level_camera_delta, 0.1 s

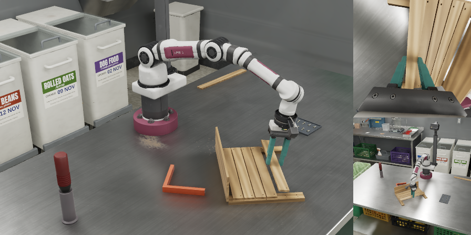R 290 902 1443, -15 99 0, -99 -15 -4, 30. Camera 952, -1 45 89, 100 3 0

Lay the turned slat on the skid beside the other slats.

R500506500500500500495
